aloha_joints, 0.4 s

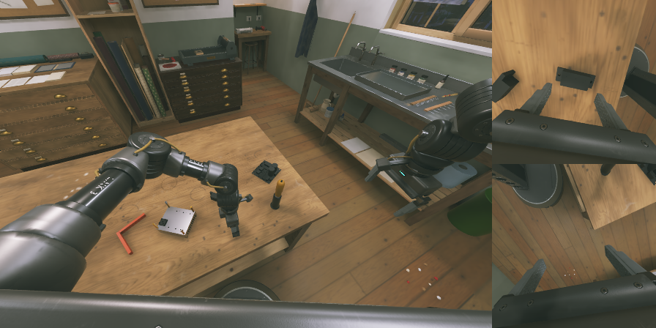R joints 128 60 -127 128 -77 12 -130, 400 -400 371, 0 0 -100, 97 23 0, 110. L joints 75 7 -118 94 -61 -16 -79, 426 75 80, 0 0 -100, -96 -27 0, 80. Torso joints 864. Base. Camera 129 2 797, 66 2 -75, 3 -100 0
[1.317, 0.122, -2.062, 1.632, -1.065, -0.285, -1.372, 0.72, 2.230, 1.052, -2.218, 2.233, -1.336, 0.214, -2.270, 1.00, 0.864, 0.000, 0.000, 0.000]

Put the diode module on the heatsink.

[1.306, 0.119, -2.067, 1.618, -1.055, -0.290, -1.382, 0.72, 2.230, 1.052, -2.218, 2.233, -1.336, 0.215, -2.270, 1.00, 0.864, 0.000, 0.000, 0.000]
